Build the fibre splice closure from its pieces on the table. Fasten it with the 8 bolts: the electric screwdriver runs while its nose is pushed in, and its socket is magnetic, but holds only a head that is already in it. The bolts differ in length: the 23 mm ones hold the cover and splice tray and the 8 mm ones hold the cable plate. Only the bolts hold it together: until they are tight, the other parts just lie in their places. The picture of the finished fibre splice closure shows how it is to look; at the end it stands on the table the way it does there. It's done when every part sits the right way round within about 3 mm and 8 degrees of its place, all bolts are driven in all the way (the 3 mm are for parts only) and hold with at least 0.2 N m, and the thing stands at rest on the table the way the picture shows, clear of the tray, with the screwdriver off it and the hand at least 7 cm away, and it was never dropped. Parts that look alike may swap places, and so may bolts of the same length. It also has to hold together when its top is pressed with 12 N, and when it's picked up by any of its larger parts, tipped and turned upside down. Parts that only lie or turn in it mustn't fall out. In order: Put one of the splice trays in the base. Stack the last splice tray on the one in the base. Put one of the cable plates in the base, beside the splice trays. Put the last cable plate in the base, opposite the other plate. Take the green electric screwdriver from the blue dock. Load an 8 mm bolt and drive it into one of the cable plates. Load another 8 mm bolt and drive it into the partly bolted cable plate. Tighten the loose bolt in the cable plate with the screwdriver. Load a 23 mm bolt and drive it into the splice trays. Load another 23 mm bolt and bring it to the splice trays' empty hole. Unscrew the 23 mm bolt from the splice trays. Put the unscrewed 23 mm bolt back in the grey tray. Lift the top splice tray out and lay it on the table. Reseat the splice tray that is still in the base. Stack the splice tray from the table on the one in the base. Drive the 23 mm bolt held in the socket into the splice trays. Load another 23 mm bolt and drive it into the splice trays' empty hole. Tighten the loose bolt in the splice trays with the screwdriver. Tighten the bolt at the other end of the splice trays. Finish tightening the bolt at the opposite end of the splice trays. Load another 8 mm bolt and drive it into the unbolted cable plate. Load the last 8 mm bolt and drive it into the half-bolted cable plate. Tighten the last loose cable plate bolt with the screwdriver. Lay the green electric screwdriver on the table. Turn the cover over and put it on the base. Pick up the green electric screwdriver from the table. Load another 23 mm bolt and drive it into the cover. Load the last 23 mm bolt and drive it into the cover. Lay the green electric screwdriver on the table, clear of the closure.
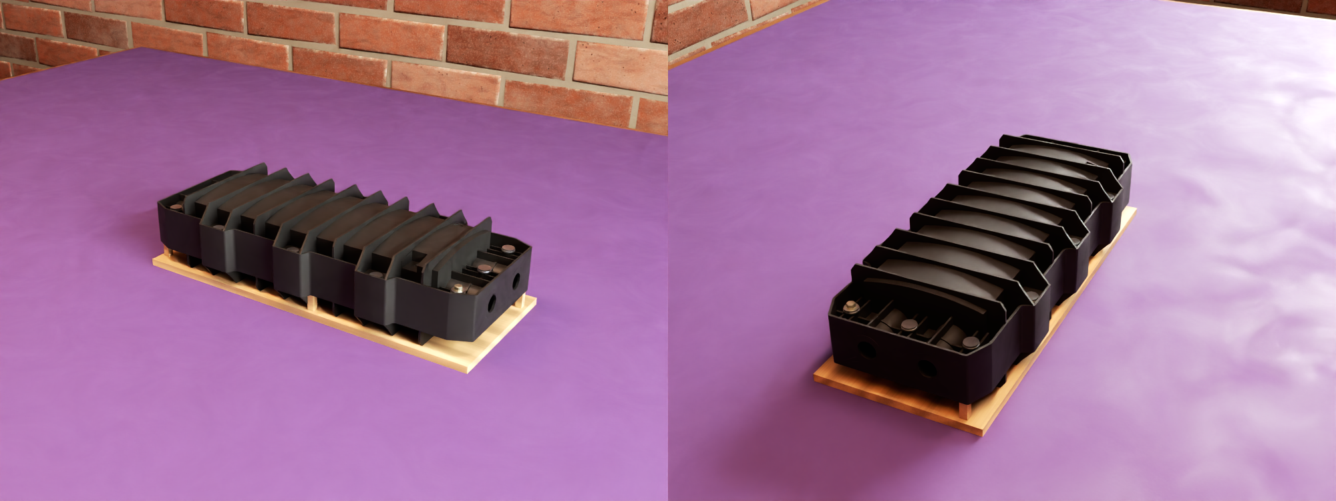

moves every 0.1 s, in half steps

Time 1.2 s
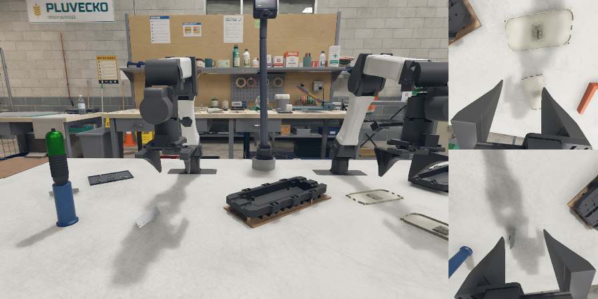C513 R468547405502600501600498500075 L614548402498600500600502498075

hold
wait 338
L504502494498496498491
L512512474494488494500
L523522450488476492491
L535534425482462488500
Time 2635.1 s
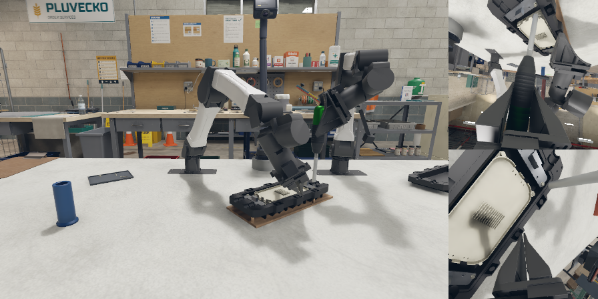C513 R555561404556583493583445513003 L568525423417554514482499402035

L492448506482502512500
hold
L492454504
hold
hold
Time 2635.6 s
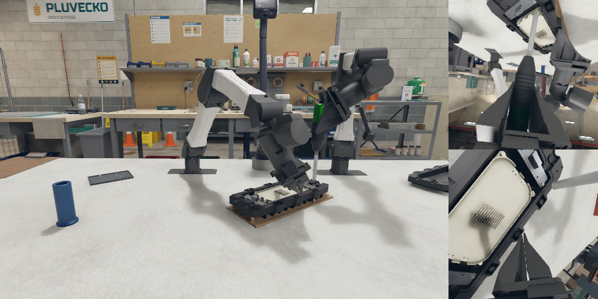C513 R555561404556583493583445513003 L568523424417554513482497402035

hold
hold
hold
hold
hold
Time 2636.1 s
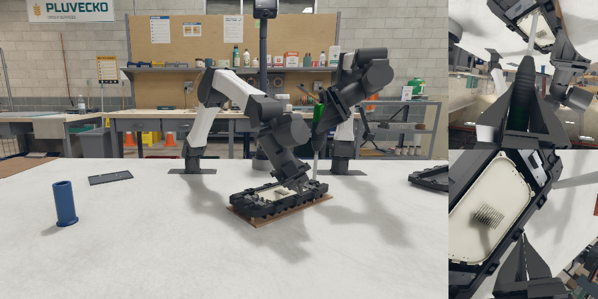C513 R555561404556583493583445513003 L568523424417554513482497402035

hold
hold
hold
hold
hold
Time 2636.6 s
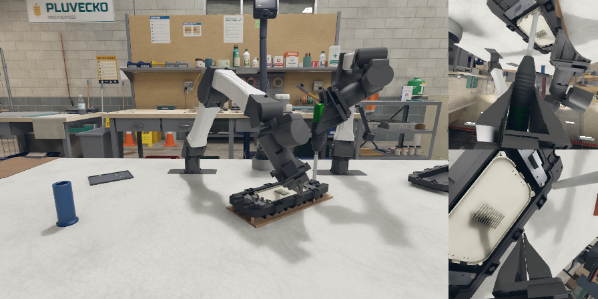C513 R555561404556583493583445513003 L568523424417554513482497402035

hold
hold
hold
hold
hold
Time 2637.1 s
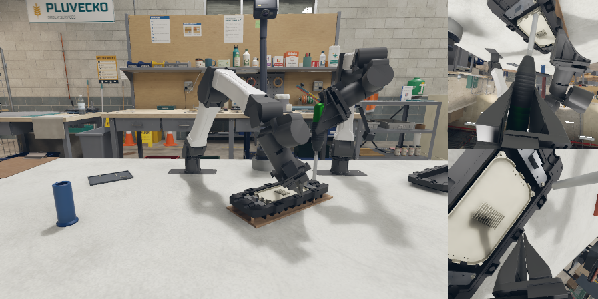C513 R555561404556583493583445513003 L568523424417554513482497402035

hold
hold
hold
hold
hold
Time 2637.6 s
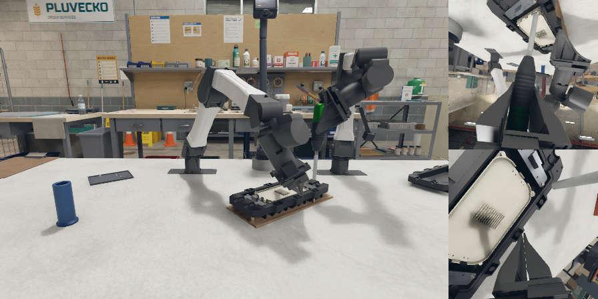C513 R555561404556583493583445513003 L568523424417554513482497402035

hold
hold
hold
hold
hold
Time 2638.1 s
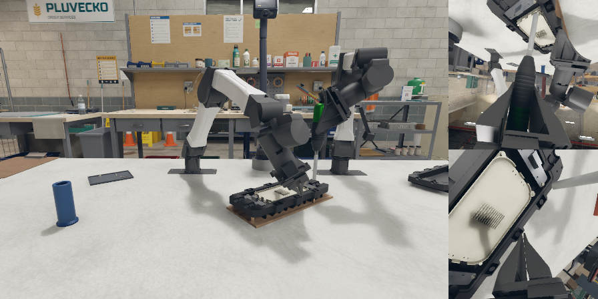C513 R555561404556583493583445513003 L568523424417554513482497402035

hold
hold
hold
hold
hold
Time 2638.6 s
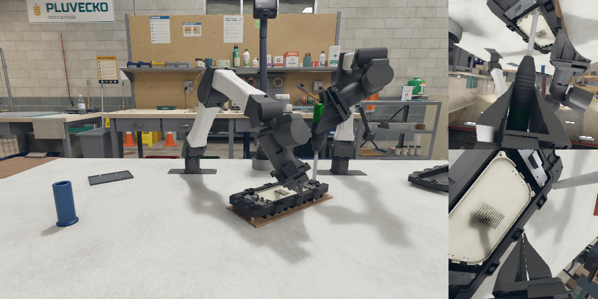C513 R555561404556583493583445513003 L568523424417554513482497402035

hold
hold
hold
hold
hold
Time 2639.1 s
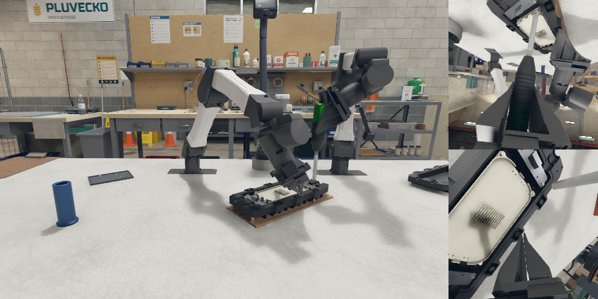C513 R555561404556583493583445513003 L568523424417554513482497402035

hold
hold
hold
hold
hold
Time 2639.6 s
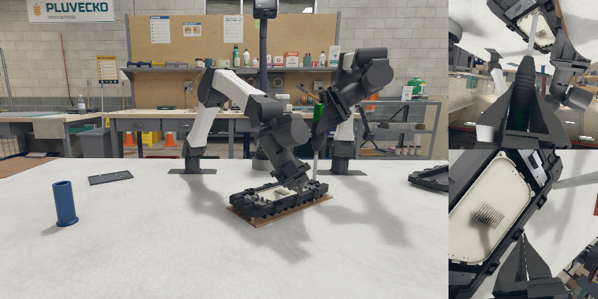C513 R555561404556583493583445513003 L568523424417554513482497402035

hold
hold
hold
hold
hold
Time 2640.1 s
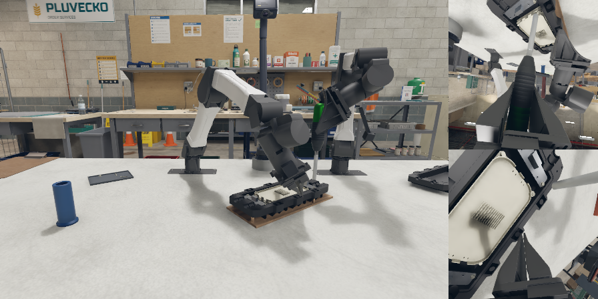C513 R555561404556583493583445513003 L568523424417554513482497402035

hold
hold
hold
hold
hold
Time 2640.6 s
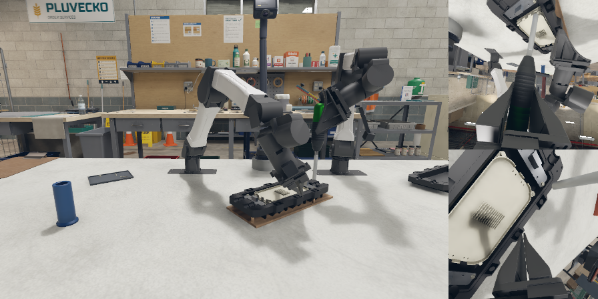C513 R555561404556583493583445513003 L568523424417554513482497402035

hold
hold
hold
hold
hold
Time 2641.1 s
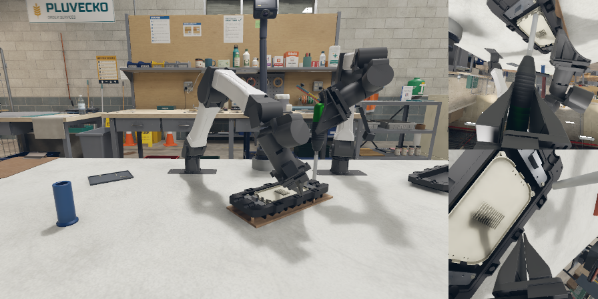C513 R555561404556583493583445513003 L568523424417554513482497402035

hold
hold
hold
hold
hold
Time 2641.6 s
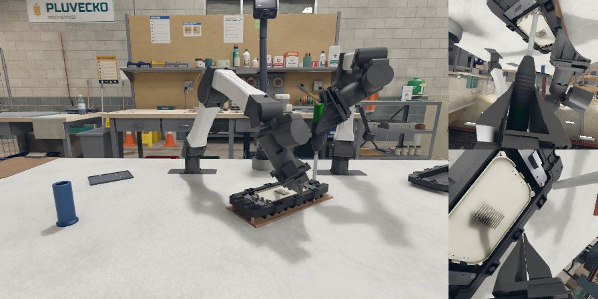C513 R555561404556583493583445513003 L568523424417554513482497402035

hold
hold
hold
hold
hold
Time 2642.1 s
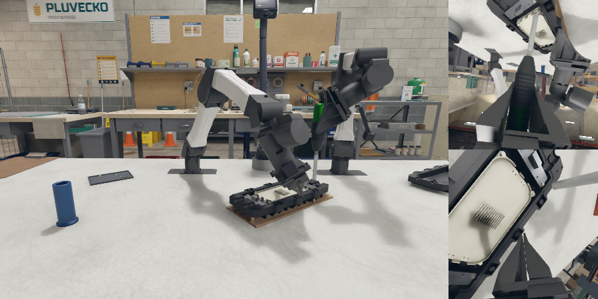C513 R555561404556583493583445513003 L568523424417554513482496402035

hold
hold
hold
hold
hold
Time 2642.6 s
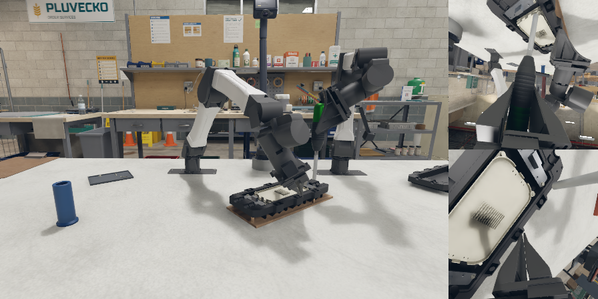C513 R555561404556583493583445513003 L568523424417554513482496402035

hold
hold
hold
hold
hold
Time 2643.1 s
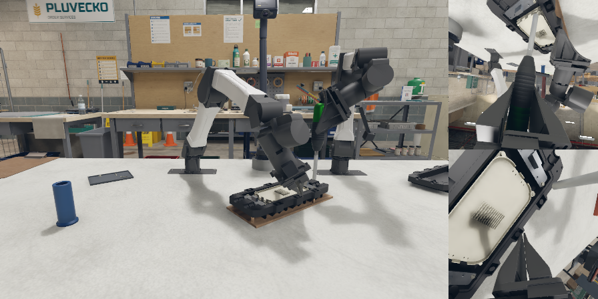C513 R555561404556583493583445513003 L568523424417554513482496402035

hold
hold
hold
hold
hold
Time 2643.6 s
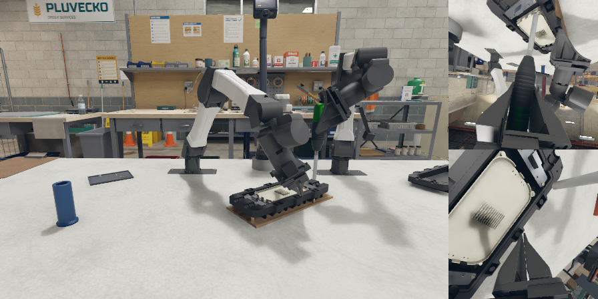C513 R555561404556583493583445513003 L568523424417554513482496402035

hold
hold
hold
hold
hold
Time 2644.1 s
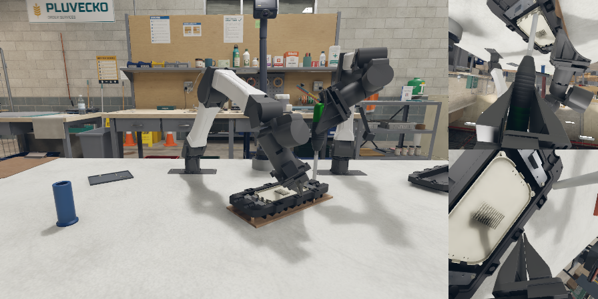C513 R555561404556583493583445513003 L568523424417554513482496402035

hold
hold
hold
hold
hold
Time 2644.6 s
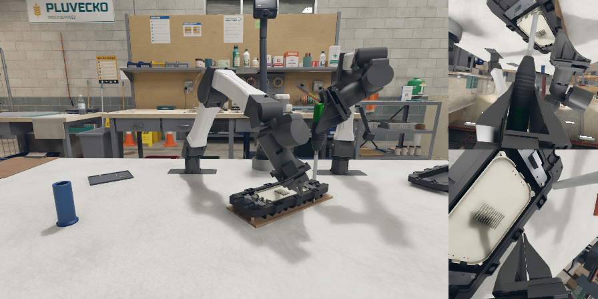C513 R555561404556583493583445513003 L568523424417554513482496402035

hold
hold
hold
hold
hold
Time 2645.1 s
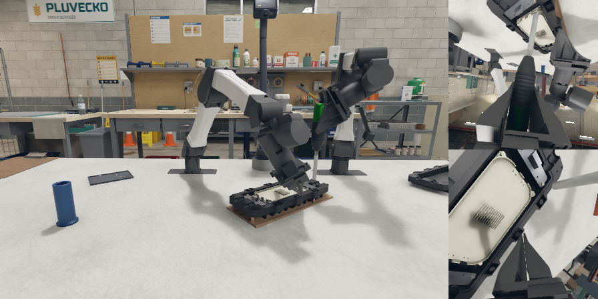C513 R555561404556583493583445513003 L568523424417554513482496402035

hold
hold
hold
hold
hold
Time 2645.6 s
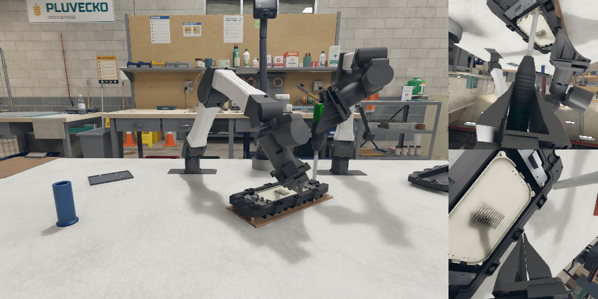C513 R555561404556583493583445513003 L568523424417554513482496402035

hold
hold
hold
hold
hold
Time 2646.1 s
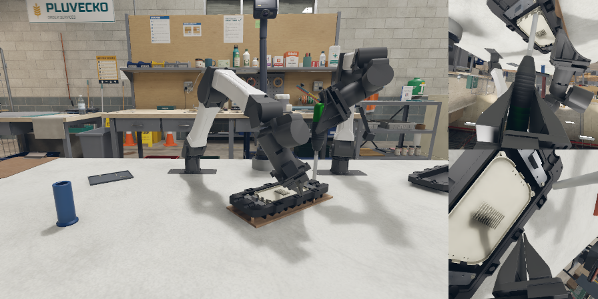C513 R555561404556583493583445513003 L568523424417554513482496402035

hold
hold
hold
hold
hold
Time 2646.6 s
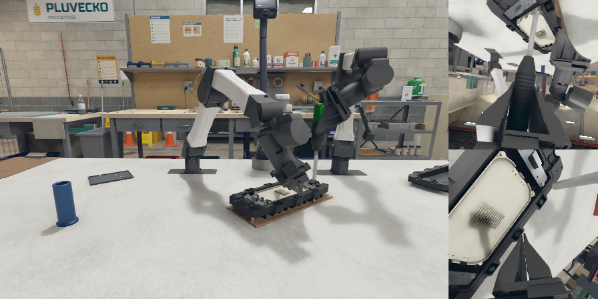C513 R555561404556583493583445513003 L568523424417554513482496402035

hold
hold
hold
hold
hold
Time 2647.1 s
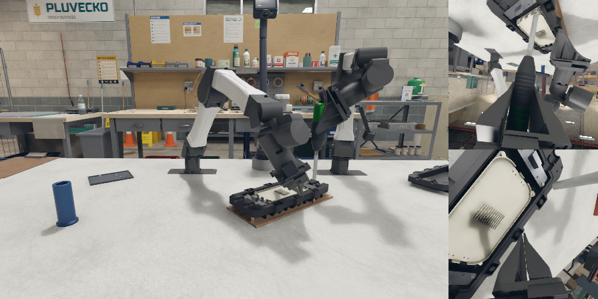C513 R555561404556583493583445513003 L568523424417554513482496402035

hold
hold
hold
hold
hold
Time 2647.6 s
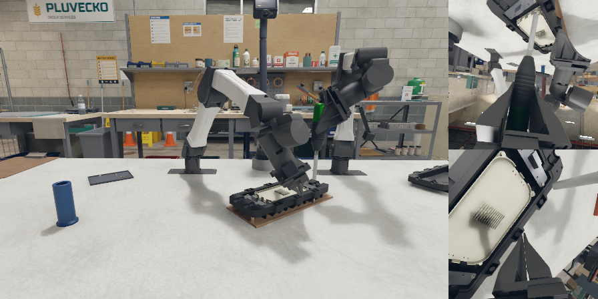C513 R555561404556583493583445513003 L568523424417554513482496402035

hold
hold
hold
hold
hold
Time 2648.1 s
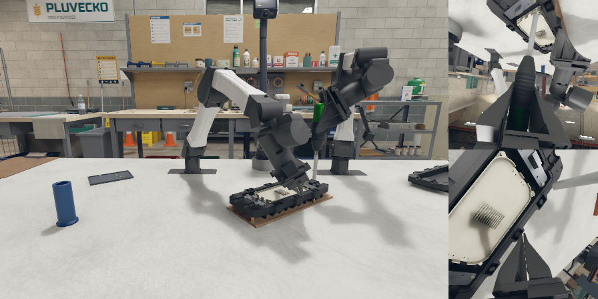C513 R555561404556583493583445513003 L568523424417554513482496402035

hold
hold
hold
R470576515
R478538514508502516500 L488462504494502512500
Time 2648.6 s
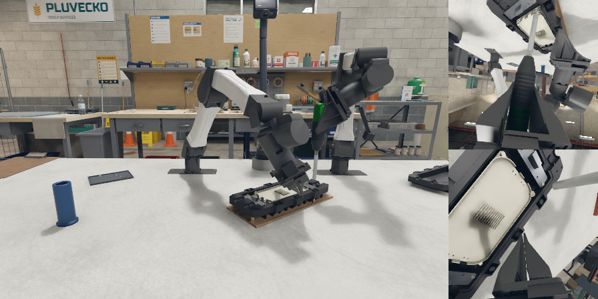C513 R555561404556583493583445513003 L568523424417554513482496402035

R486492512506502508500 L482462506502504514500
R488458510506502502500 L480458504
R486432506504504500505 L478452502502502516500
R470422493500506502500 L470448487498500518500
R450420475494510506506 L458446477498498520500
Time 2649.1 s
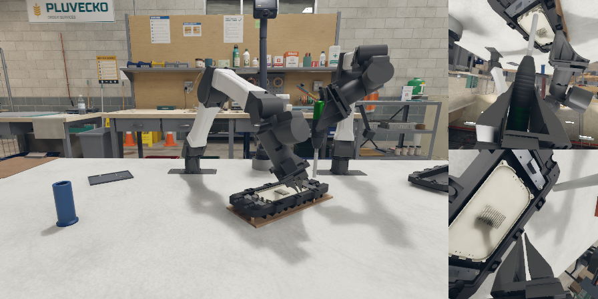C513 R554557404555583495583446511009 L567521424417554513483497402035

R417438464494516512500 L437442469500496524500
R383462460500524518500 L411436460501496530500
R359478455502528520500 L381424458503498536500
R347486455504530520500 L355412463507502540500
R343490463506532520500 L336402477511508542500
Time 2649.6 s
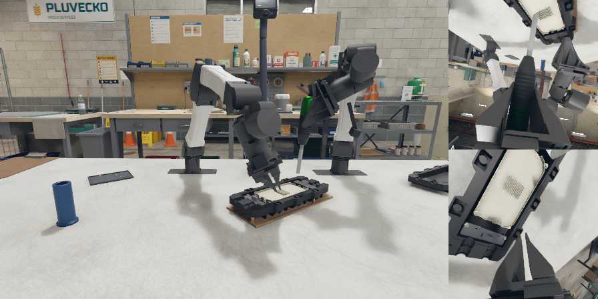C513 R534554395548587488587452496009 L554517421413548514485503401035

R342492475508532520505 L330394497513512544500
R342494491512532520500 L334392517515518544500
R344496503514530520500 L343390533517520542500
R342496513514530520497 L361396543515522538500
R342494521516530520500 L379402546511524534500
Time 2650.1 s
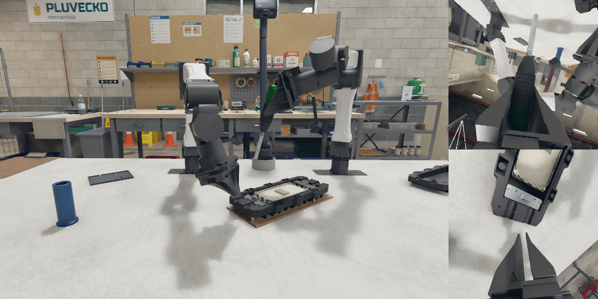C513 R507555390537592485588461474011 L528508426409533526477513404035

R341492531516532518500 L407416540505522528500
R345488539518532518500 L431428529502520524500
R347486551518532516500 L456440517
R351486559520532514500 L472448507494512520500
R355486569522532514500
